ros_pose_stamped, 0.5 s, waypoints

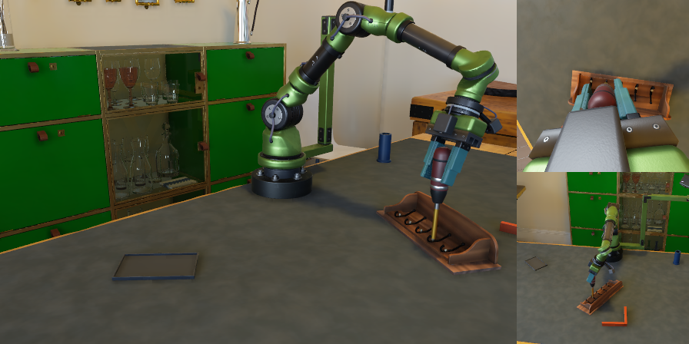R 478 -49 157, -8 -38 -92, -98 21 0, 39. Camera 920 -933 443, -71 65 -29, 68 74 0
pose: {position: {x: 0.4780, y: -0.0493, z: 0.1567}, orientation: {x: 0.617, y: -0.762, z: 0.123, w: 0.154}}
gripper: {position: 0.0386}

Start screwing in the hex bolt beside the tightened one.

pose: {position: {x: 0.4781, y: -0.0493, z: 0.1520}, orientation: {x: 0.628, y: -0.753, z: 0.125, w: 0.152}}
gripper: {position: 0.0286}
